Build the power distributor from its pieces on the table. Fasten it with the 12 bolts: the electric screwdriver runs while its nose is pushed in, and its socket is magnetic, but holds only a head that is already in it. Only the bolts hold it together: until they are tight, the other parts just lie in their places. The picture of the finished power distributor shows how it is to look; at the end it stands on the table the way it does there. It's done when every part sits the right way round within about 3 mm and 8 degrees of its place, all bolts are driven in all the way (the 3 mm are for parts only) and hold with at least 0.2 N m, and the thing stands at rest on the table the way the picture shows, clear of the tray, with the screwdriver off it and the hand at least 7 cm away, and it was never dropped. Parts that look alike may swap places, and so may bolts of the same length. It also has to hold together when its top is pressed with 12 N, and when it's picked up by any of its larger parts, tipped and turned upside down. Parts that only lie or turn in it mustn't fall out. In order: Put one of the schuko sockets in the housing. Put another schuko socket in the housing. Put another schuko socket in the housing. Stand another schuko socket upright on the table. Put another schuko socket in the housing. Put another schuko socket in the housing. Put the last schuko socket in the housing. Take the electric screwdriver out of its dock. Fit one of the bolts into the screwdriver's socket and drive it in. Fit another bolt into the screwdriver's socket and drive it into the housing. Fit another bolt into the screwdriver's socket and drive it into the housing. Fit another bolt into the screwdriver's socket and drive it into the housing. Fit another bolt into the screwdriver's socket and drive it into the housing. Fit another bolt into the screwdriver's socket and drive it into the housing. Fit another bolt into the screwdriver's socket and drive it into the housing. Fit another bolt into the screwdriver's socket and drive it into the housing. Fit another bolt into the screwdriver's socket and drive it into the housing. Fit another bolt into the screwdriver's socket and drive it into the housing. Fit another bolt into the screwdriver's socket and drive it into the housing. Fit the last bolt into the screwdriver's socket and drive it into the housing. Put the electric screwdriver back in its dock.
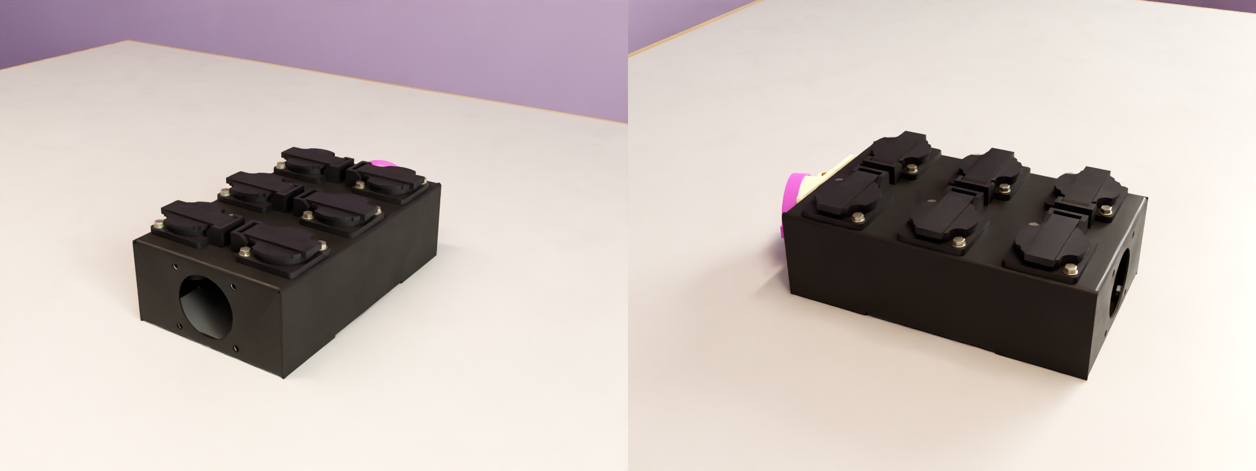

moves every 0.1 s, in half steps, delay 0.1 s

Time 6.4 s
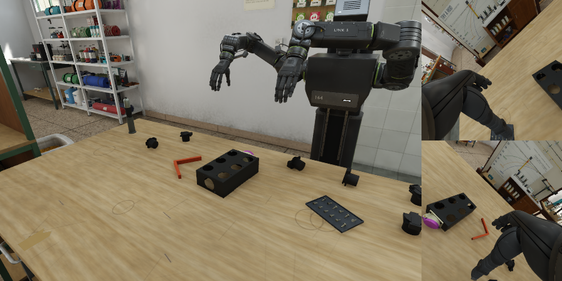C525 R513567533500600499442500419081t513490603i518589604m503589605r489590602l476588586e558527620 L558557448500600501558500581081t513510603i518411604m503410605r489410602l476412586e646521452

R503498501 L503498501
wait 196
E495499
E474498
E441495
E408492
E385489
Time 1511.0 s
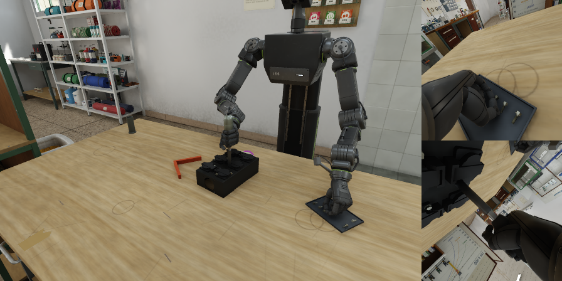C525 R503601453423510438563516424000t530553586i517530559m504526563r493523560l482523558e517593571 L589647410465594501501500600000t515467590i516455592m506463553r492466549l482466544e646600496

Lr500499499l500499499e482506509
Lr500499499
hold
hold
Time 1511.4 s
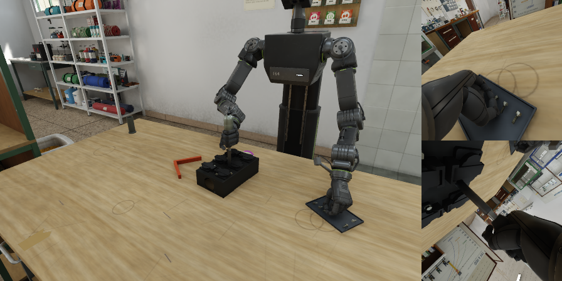C525 R503601453423510438563516424000t530553586i517530559m504526563r493523560l482523558e517593571 L589647410465594501501500600000t515466590i516455592m506462553r492465548l482465543e644601497

L500500503t501496498i501504498r499499499
Rm500511482 L500498503t500497498r499499500
L500494503t500497499i500503498m500500501
L500490503r500500501l500500501
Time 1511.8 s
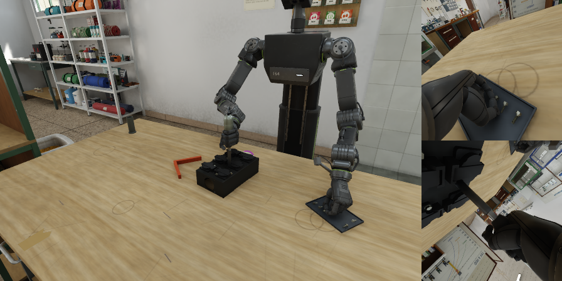C525 R503601453423510437563516424000t530553586i517530559m504526563r493523560l482523558e517593571 L589647410465594501501499600000t515467590i516455592m506462554r491464548l482465543e644601497

L503484500r500501501
Rm501512483 L513478500t501498499i501503498m500501501r500501501l500501501
R500498503500500500500 L523472501m500501502r500501501l500501501
Ri500508488 L527470500r500500501
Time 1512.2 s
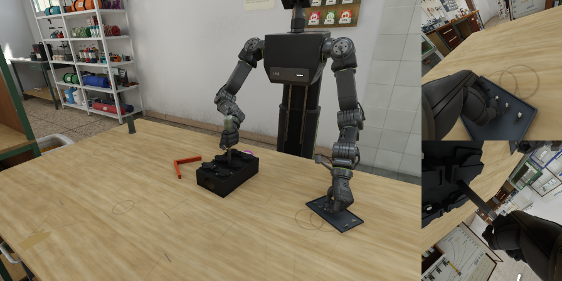C525 R503601453423510437563516424000t530553586i517530559m505526563r493523560l482523558e517593571 L591643410465594501501500600000t515467590i516455592m506463555r491465549l482466544e646601497

L526472501i500502499
L517482502r500500501l501500501
hold
Rr498514485 Lt500498499m500500501
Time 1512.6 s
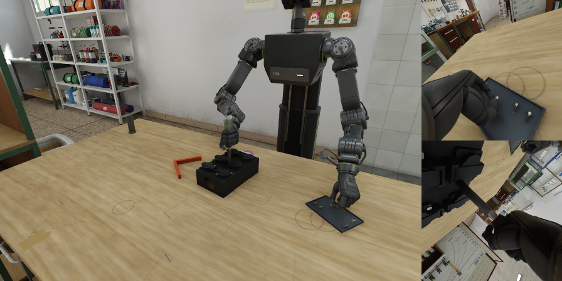C525 R503601453423510438563516424000t530553586i517530559m505526563r493523560l482523558e517593571 L594641410465594501501500600000t515467590i516455592m506463556r491465550l482466545e649601497

hold
Rm500512483
hold
hold
hold
hold
Rm499512483
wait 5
Rl500512478
Rm500512483l499512478
hold
hold
Rm501512483
Rr498514484
hold
hold
hold
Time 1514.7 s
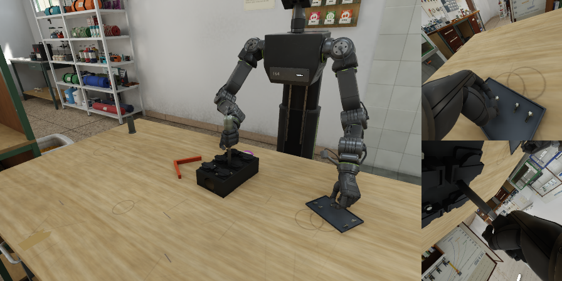C525 R503601453423510438563516424000t530553586i517530559m505526563r493522559l482523558e517593571 L594641410465594501501500600000t515467590i516455592m506463557r491465550l482466545e649601497

hold
hold
Rr499515485
Rm500512483
hold
Rl499511478
hold
Rr498515486 Li501503498
Rm499512483
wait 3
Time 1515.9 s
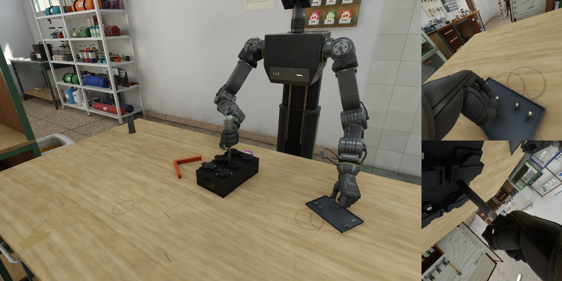C525 R503601453423510438563516424000t530553586i517530559m504526563r493523560l482523558e517593571 L594641410465594501501500600000t515467590i516455592m506463557r491465550l482466545e649601497

hold
hold
hold
Rm500512483
hold
hold
Ri499508487
Rm501512483
hold
hold
hold
hold
hold
Rr498514485
hold
Rm500512483
hold
hold
hold
hold
hold
Ri500508488
hold
Rm499512483
hold
hold
hold
hold
Rm500512483
hold
hold
hold
Rm501512483
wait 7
Rm500512483
hold
Rr499514484
hold
hold
hold
Rr498515485
Rm499512483
hold
hold
hold
Rl498511478
Rl499511478
Rm500512483r498515486
R501496502 L499498506
R502492503 L500498520498498501500
R502486503 L501498542
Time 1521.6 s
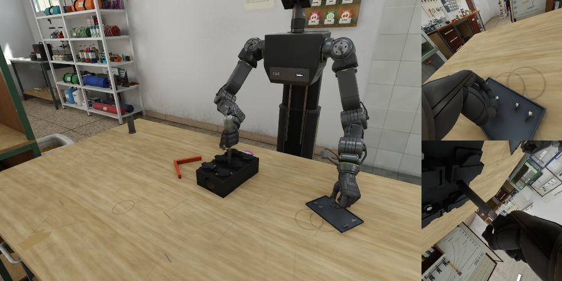C525 R503601453423511438563516424000t530553586i516530559m504526563r493523560l482523558e517593571 L594641410465594501501500600000t515467590i516455592m506463557r491465550l482466545e649601498

R502474503m501512483 L501500569
R502462503 L501500592500498500500
R502458503 L502500603500496500500
R500460503 L502502606
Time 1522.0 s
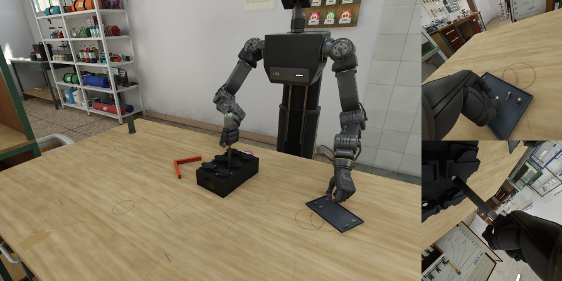C525 R504597453423510438563516424000t530553586i517530559m505526563r493523560l482523558e515591571 L594641421465594500500500600000t515467590i516455592m506463557r491465550l482466545e653606509

R500472503 L502502606500496500500
L500502604
L500504604502496499500
L500504604i500502499e522508576
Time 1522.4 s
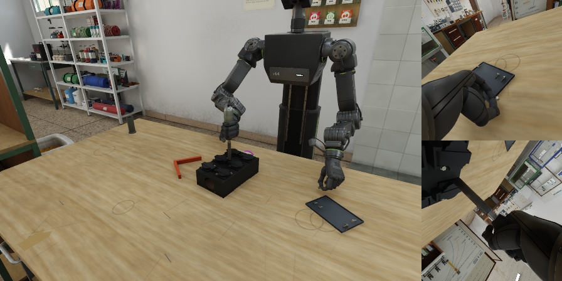C525 R504593453423510437563516424000t530553586i517530559m505526563r493523560l482523558e513589571 L594641438465594498497501600000t515467590i516455592m506463557r491465550l482466545e657610523

L500502604501496502500e536500565
Rm500512483 L500500607501496502500e541496565
L502500606e541494562
L503502608500496500500e543490558
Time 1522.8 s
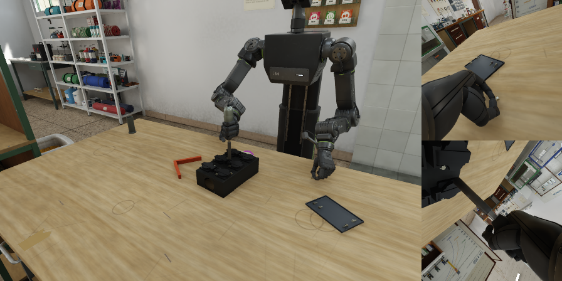C525 R504593453423510437563516424000t530553586i517530559m505526563r493523560l482523558e513589571 L594642456465594498495500600000t515467590i516455592m506463557r491465550l482466545e663610535

L503502608
L503504605500498500500e538484554
L502506596500498500500e535484547
Rm499512483 L502510583
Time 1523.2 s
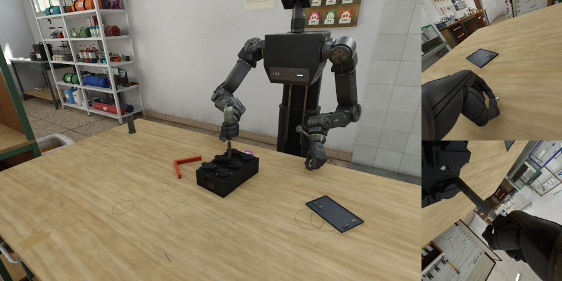C525 R504593453423510437563516424000t530553586i517530559m505526563r493523560l482523558e513589571 L595642475465594497493501600000t515467590i516455592m506463557r491465550l482466545e669607545

L503518558501498502500
Rr499515485 L502524533
hold
L501510504
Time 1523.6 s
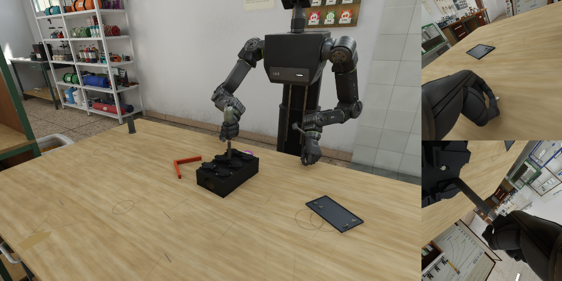C525 R504593453423510437563516424000t530553586i516530559m504526563r493523560l482523558e513589571 L595645483465594497492500600000t515467590i516455592m506463557r491465550l482466545e671606550

hold
Rm500512483
Ri500507487
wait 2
Rm501512483l500512478
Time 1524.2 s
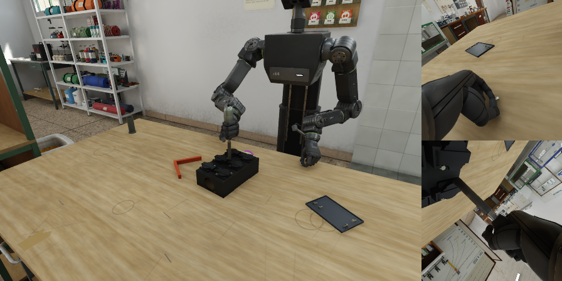C525 R504593453423510437563516424000t530553586i517530559m505526563r493523560l483523559e513589571 L595646483465594497492500600000t515467590i516455592m506463557r491465550l482466545e671606550

hold
Rr498514485 L501500502
L501504502
L501508502
Rl499511478 L500510500
L500508500
Rm500512483 L500506500
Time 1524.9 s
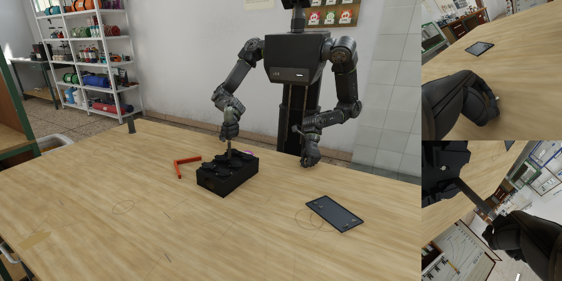C525 R504593453423510437563516424000t530553586i517530559m505526563r493523560l483523558e513589571 L595648483465594497492500600000t515467590i516455592m506463557r491465550l482466545e671606550

L501498502
L501498502
hold
Rm499512483l499511478
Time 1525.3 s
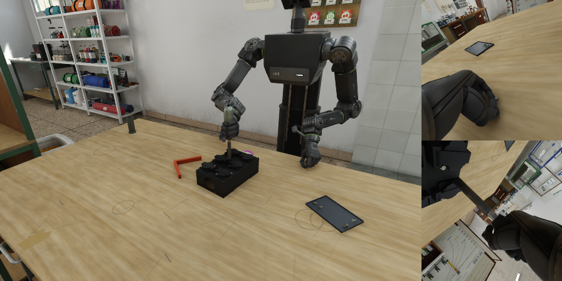C525 R503593453423510437563516424000t530553586i517530559m505526563r493523560l483523558e513589571 L595648482465594497492500600000t515467590i516455592m506463557r491465550l482466545e671606550

hold
hold
Ri500508488
hold
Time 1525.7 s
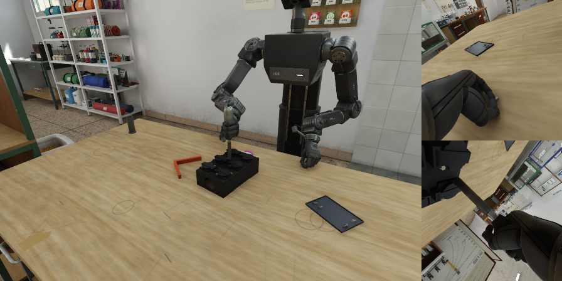C525 R504593453423510437563516424000t530553586i517530559m504526563r493523560l482523558e513589571 L595648482465594497492500600000t515467590i516455592m506463557r491465550l482466545e671606550

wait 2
Rm500512483
hold
Rr498514485
hold
Li500503498
hold
Rm501512483l498511478
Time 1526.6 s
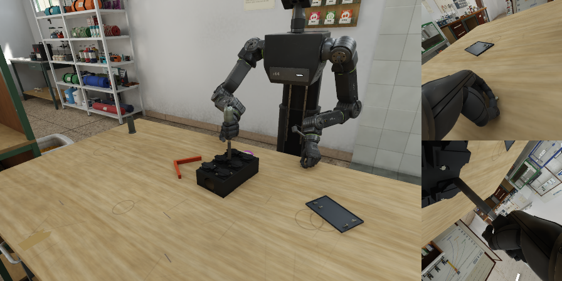C525 R504593453423510437563516424000t530553586i517530559m504526563r493522560l482523558e513589571 L595648482465594497492500600000t515467590i516455592m506463557r491465550l482466545e671606550

hold
hold
hold
Rl499512478
hold
hold
Rm500512483
Ri499508488l499512478
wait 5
Rm499512483
hold
hold
Ri500508488l500512478 Lt500499500i500502499
Li500501500e503500490
L500498500t500501500i500499500
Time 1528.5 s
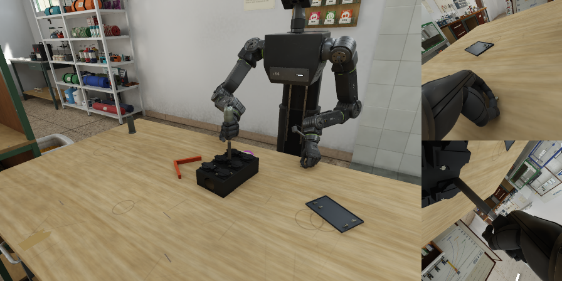C525 R504593453423510437563516424000t530553586i516530559m504526563r493522559l483523558e513589571 L595648482465594497492500600000t515467590i516455592m506463557r491465550l482466545e671606550

Rm500512483 Lt500502500i500498500
Lt500503500i500497500
L501498502i499496500m500500501r500500501l500500501e503500490
Rm501512483l499511478 Lm500500503r500500502l500501502
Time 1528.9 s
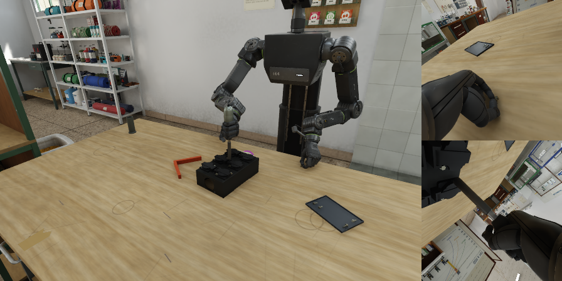C525 R504593453423510437563516424000t530553586i516530559m504526563r493522559l483523559e513589571 L595648482465594497492500600000t515469590i516453592m506463557r491465550l482466545e672606549

Lm500500504l500501503
Lt500503500i500498500m500500502r500500502l500501503
Rl499511478 Li500498500m499500502
Lm499500502r500500502
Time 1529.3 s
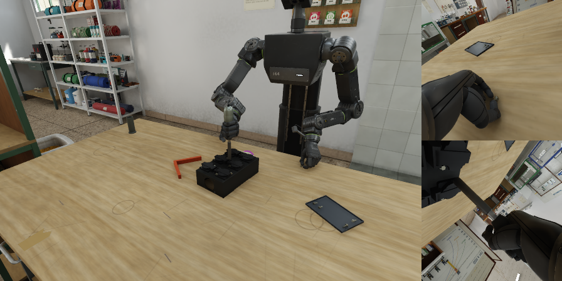C525 R504593453423510437563516424000t530553586i516530559m505526563r493522559l482523558e513589571 L595647482465594497492500600003t515472590i515449592m505463561r491465553l482467549e672606548

Ll500500501
hold
Lr500501501
Rr499515485 L501498502
L501494502
Rm500512483 L501488502r500500501
L501476502500502500500
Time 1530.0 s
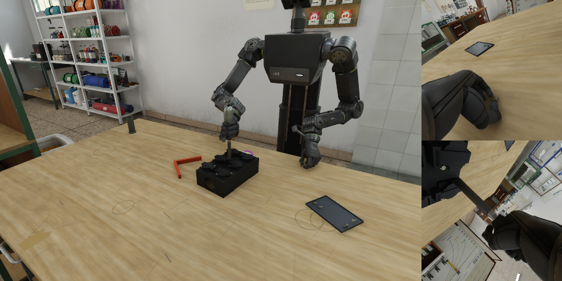C525 R504593453423510437563516424000t530553586i517530559m505526563r493522559l482523558e513589571 L595647482465594497492500600004t515473590i515449592m505463562r491466555l482467550e672606548

L501468502500508497500
L500472500499528496500
L499482498499550496500
Rr498515485 L497492500498570494500
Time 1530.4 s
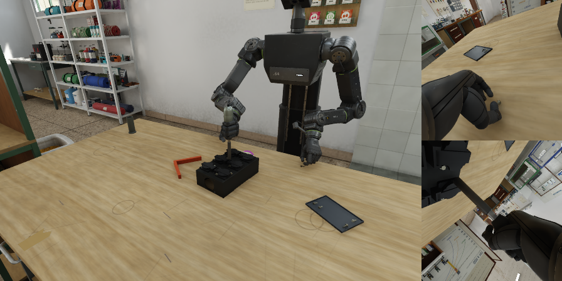C525 R503593453423510437563516424000t530553586i517530559m505526563r493522559l482523558e513589571 L594643482467594501505501600004t515473590i515448592m505463562r491466556l482467550e676605543

Rm499512483l498511478 L497496500498580494500
L496496498498584494500e571442360
L496498498498584494500
L496498498496584495500
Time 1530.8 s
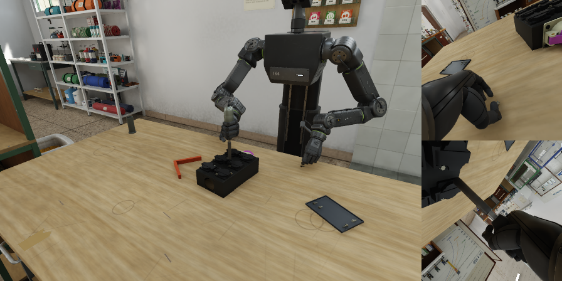C525 R504593453423510437563516424000t530553586i516530559m504526563r493522559l482523558e513589571 L594642482474596514550501587004t515473590i515448592m505463562r491466556l482467550e688597522

L497498500496586495500
Rr498515486l499512478 L497496500495586496500
L496496498495584496500
Rm500512482l500512478 L498496497495584496500
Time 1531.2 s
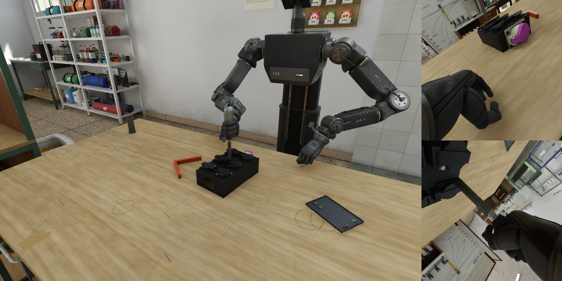C525 R504593453423510438563516424000t530553586i516530559m504526563r493523560l482523558e513589571 L593642482488597521588501547004t515473590i515448592m505463562r491466556l482467550e691584501

L496496498493584498500
L496494498494584499500
Rm501512483 L494494499493584500500
L494494499494584502500
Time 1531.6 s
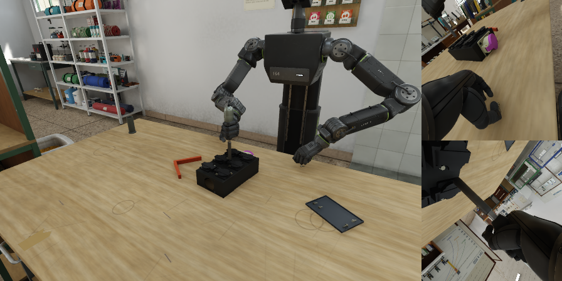C525 R504593453423510438563516424000t530553586i517530559m505526563r493523560l483523558e514589571 L592642482499598520600501500004t515473590i515448592m505463562r491466556l482467550e686577488

L496494501494586502500
L494496502494586502500
L494496502492586503500
L494496505494584505500
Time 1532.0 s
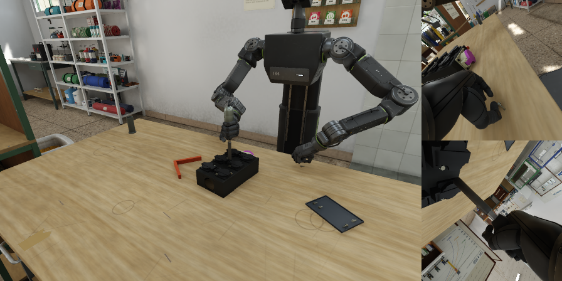C525 R504593453423510438563516424000t530553586i517530559m505526563r493523560l483523558e514589571 L592642482506599516591501458004t515473590i515448592m505463562r491466556l482467550e678578482

L494494505494584505500
L494494505495584504500e433506473
Rr498514485l499511478 L494494502494584505500e430490462
Rm500511482 L495496504495584506500e428474454
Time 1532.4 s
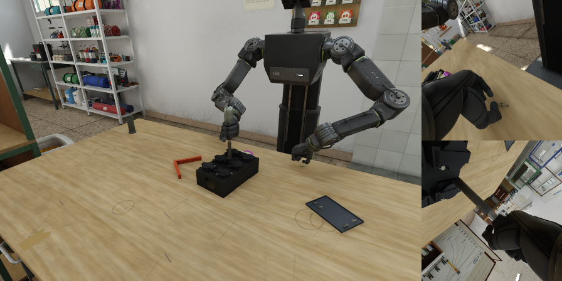C525 R504593453423510438563516424000t530553586i517530559m505526563r493523560l482523558e514589571 L591641482509599507555501416004t515473590i515448592m505463562r491466556l482467550e667579478

L497496502495580506500e431464454
L498496501496568505500e441466461
L500496503497550502500e453472470
L500498503498530501500
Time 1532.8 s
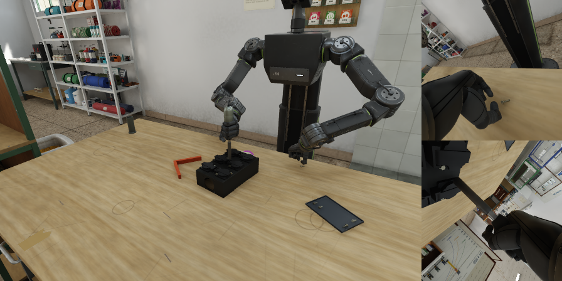C525 R504593453423510437563516424000t530553586i516530559m505526563r493523560l482523558e513590571 L590641482507600502520501402004t515473590i515448592m505463562r491466556l482467550e658574471

L501500502e480484487
Rm499512483 L501502502
hold
Le492494496
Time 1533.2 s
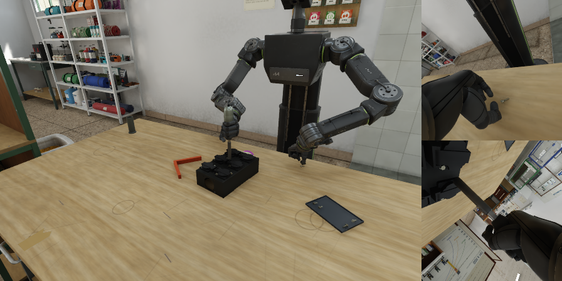C525 R504593453423510437563516424000t530553586i516530559m504526563r493523560l482523558e513590571 L590641482507600502516501401004t515473590i515448592m505463562r491466556l482467550e656571470

Rl498511478
hold
hold
Rm500512483
Rl499512478
hold
Rm501512483
Rl499512478
Rr499515485
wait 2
Rl499512478
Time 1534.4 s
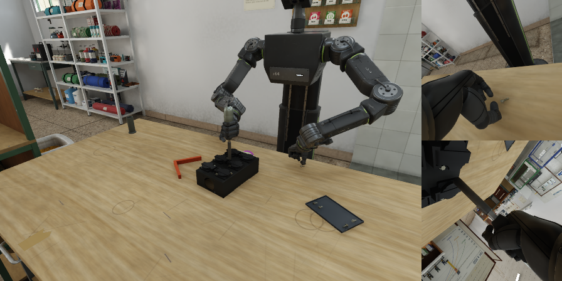C525 R504593453423510437563516424000t530553586i516530559m505526563r493522559l482523558e513589571 L590641482507600502517501401004t515473590i515448592m505463562r491466556l482467550e656571469

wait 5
Rm500511482
hold
hold
hold
hold
Rm499512483
hold
hold
Rr498514484
hold
hold
Rm500512483
Rr498515485
hold
hold
Rm501512483
hold
hold
hold
Rr498515486
L502502503
L504506502e495496496
L507510502
L507510502500502500500e494490495
Rm500512483 L508510504
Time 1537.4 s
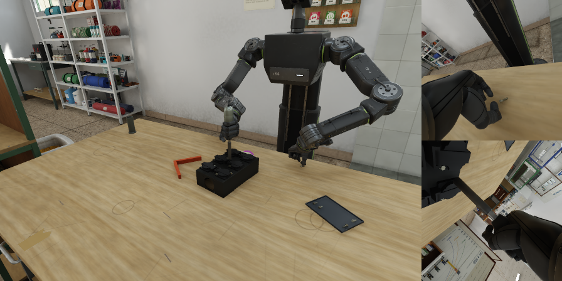C525 R504593453423510437563516424000t530553586i516530559m505526563r493523560l482523558e513590571 L591642482507600502517501401004t515473590i515448592m505463562r491466556l482467550e656570469

L508510504e494490495
L509510506
L508510504e495492494
L508510504
